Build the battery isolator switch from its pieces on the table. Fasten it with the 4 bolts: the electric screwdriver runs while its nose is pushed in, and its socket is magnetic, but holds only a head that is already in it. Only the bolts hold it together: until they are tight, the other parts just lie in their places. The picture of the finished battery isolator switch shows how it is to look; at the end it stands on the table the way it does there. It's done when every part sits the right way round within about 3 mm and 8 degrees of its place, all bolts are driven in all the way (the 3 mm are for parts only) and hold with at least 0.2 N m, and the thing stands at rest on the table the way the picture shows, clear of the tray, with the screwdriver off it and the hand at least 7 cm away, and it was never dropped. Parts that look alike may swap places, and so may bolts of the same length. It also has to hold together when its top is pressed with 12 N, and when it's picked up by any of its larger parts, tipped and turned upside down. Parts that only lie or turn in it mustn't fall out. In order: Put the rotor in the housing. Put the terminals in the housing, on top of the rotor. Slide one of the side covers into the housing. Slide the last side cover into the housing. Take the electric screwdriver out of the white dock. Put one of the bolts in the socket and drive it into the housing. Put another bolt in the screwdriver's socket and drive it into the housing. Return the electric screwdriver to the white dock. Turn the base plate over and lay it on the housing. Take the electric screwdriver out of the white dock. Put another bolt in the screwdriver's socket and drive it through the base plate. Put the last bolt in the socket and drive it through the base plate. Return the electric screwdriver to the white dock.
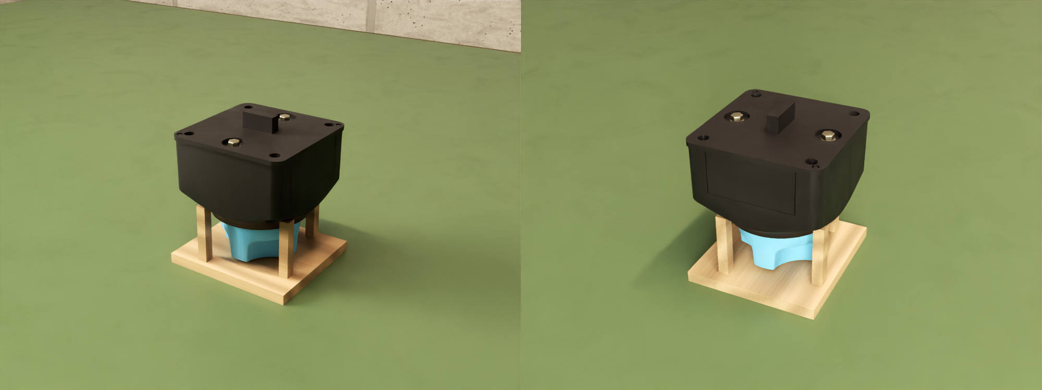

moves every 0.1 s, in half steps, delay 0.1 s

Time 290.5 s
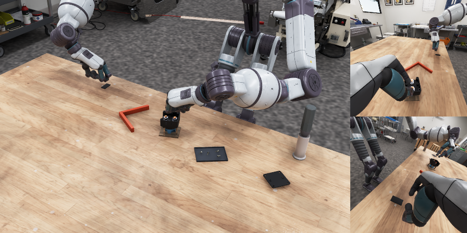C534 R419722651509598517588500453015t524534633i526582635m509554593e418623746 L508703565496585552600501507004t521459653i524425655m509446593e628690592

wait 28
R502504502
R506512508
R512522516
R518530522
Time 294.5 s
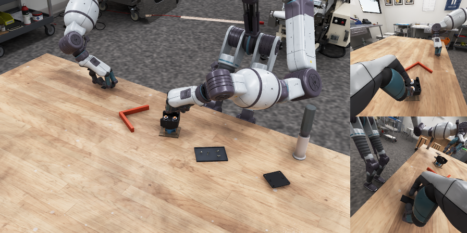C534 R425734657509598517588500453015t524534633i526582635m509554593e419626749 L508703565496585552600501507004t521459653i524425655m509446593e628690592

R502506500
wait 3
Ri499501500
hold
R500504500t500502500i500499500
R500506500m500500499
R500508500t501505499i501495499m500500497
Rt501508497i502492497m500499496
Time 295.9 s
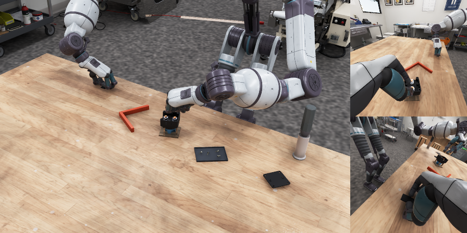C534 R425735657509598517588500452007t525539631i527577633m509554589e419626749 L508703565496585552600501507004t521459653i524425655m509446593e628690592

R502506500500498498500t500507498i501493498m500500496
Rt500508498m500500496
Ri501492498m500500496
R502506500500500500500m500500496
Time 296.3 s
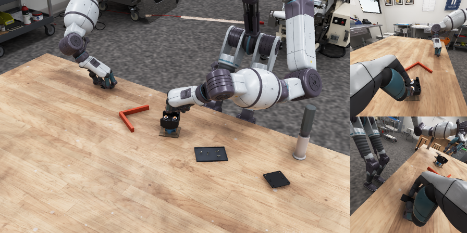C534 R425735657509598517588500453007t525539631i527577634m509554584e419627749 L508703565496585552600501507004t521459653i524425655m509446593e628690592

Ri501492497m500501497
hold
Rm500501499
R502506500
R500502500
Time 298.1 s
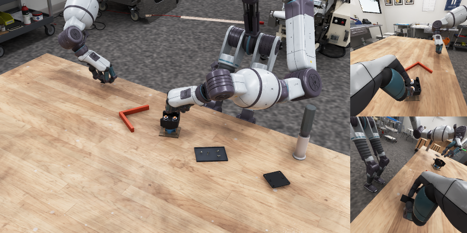C534 R425727657509598517588500453007t524539633i527576635m509555579e419624752 L508703565496585552600501507004t521459653i524425655m509446593e628690592

Rt501506497
hold
hold
Rt501507497
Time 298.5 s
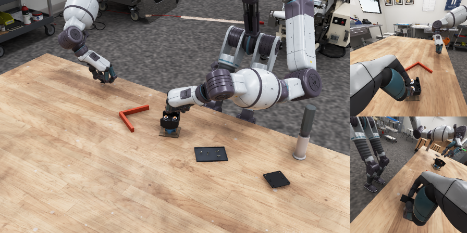C534 R425727657509598517588500453007t524539633i527576635m509555579e419624752 L508703565496585552600501507004t521459653i524425655m509446593e628690592

Ri501494497
hold
hold
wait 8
Ri500494498
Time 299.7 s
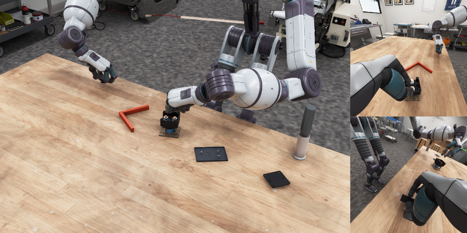C534 R425727657509598517588500453007t525539633i527576635m509555579e419624752 L508703565496585552600501507004t521459653i524425655m509446593e628690592

hold
hold
hold
hold
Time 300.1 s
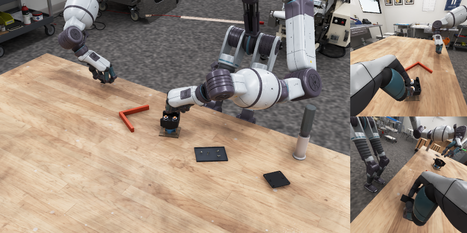C534 R425727657509598517588500453007t525539633i526577635m509555579e419624752 L508703565496585552600501507004t521459653i524425655m509446593e628690592

Rt501506497i501495497
hold
Ri501495498
hold
Rt500507497i501494497
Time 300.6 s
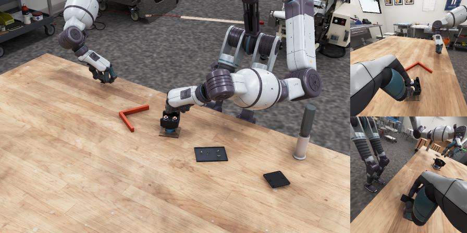C534 R425727657509598517588500453007t525540633i526577635m509555579e419624752 L508703565496585552600501507004t521459653i524425655m509446593e628690592

hold
Ri501493497
hold
hold
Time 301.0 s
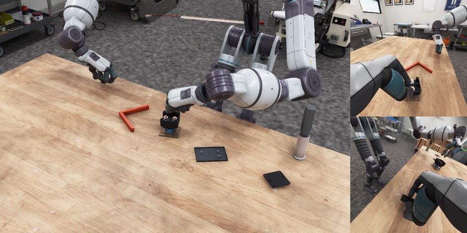C534 R425727657509598517588500453006t524540633i526577635m509555579e419624752 L508703565496585552600501507004t521459653i524425655m509446593e628690592

hold
Rt501506498
hold
Ri501494497
R500498496500502500500 L498496500
R502494488498506500500 L498492498502498498500
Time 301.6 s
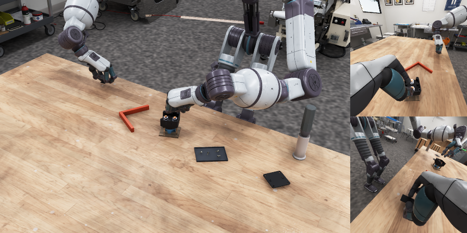C534 R425727657509598517588500453007t525539633i526576635m509555579e419624752 L508703565496585552600501507004t521459653i524425655m509446593e628690592

R507486476496512502500i501495498e498488500 L490486496508494494500
R511478464496516504500t501506498 L480482494514490490500
R515468448494524506500 L464480493522484484500
R519462434492532506500 L454484491527478475500
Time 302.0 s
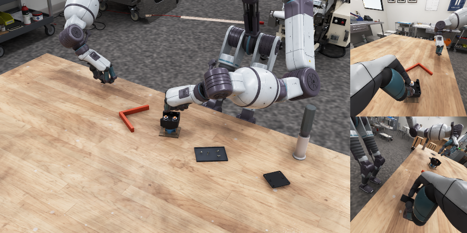C534 R426725652509599514584500447007t525539633i526577635m509555579e419622752 L506700564497583556599497510004t521459653i524425655m509446593e625688591

R518458428490534506500t500505498 L444486489535472469500
R518456428490534506500 L438488489539468467500
R518458430490534508500i500496498 L438490487541466467500
R520458430488534508500 L440490489539468467500
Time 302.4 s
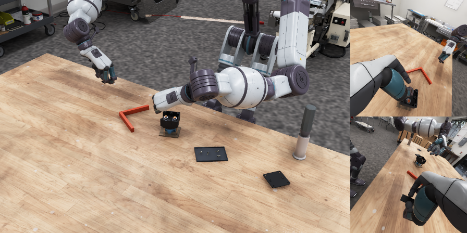C534 R429718640507599508572501431007t525539634i527577635m509555579e419620752 L497697563500569572594476523004t521459653i524425655m509446593e611684587

R522458428488536508500e496482492 L442490491539468467500
R522458424488538508500i501496498 L440490493539468465500
R522458424488536508500 L442492491539468465500e450462487
R522458426490534506500 L444490491537468467500e462454479
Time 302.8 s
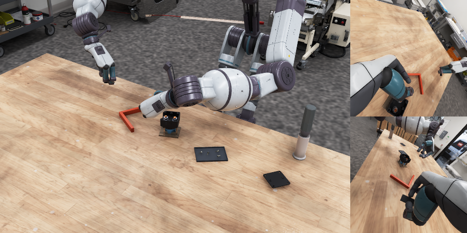C534 R434708623502600500550499413006t524540634i526577635m509555579e418617749 L483693562494542591576443531004t521459653i524425655m509446593e597679586

R522460428490534506500 L446492491537468467500e469452477
R524462429490534508500 L444494493539466467500
R524462429490534508500 L444492493539466467500
R522458430488534508500 L446492499537470469500
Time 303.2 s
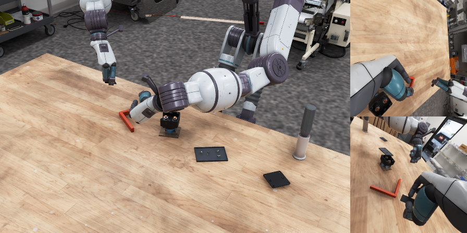C534 R438700607497600495527496404006t524540634i527577635m509555579e417615742 L470691560480517596552419526004t521459653i524425655m509446593e588669582

R520458430490534508500 L454494505529476473500
R520456428490534510500 L460494513524480479500
R519458432490532508500 L470494521516486488500
R517464440490528508500 L479498526508492494500
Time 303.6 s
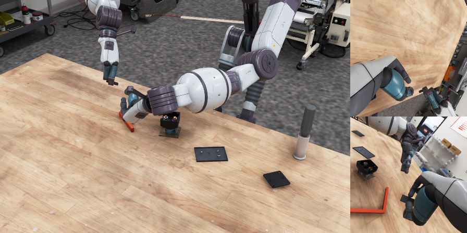C534 R442692593490599490504491401006t524540634i527576635m509555579e416616732 L459688561464501593532406513004t521459653i524425655m509446593e579667584

R511474456494520506500 L485498528
R507484472496514504500 L485498528e502508504
R502492486 L488500522
R500498496498502502500 L494500514
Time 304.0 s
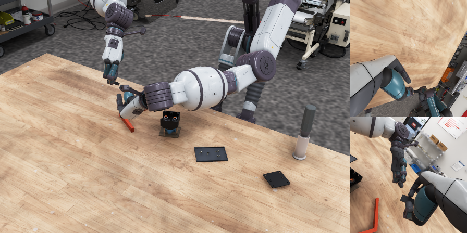C534 R445686583485598488490486401006t524540634i527576635m509555579e417619723 L456688566461498592528405510004t521459653i524425655m509446593e579669586

R500500498 L498502506
hold
L500500500
hold
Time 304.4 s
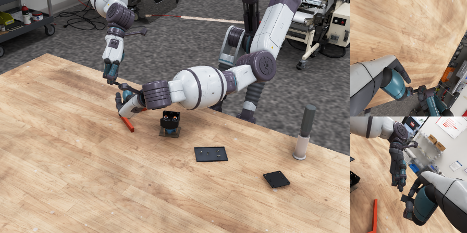C534 R445686582484598487488485402005t524540633i527576635m509555579e417619722 L455688568461498592529405511004t521459653i524425655m509446593e579670587

Rm500500501
Rt500503499
hold
Ri500497499m500500501
hold
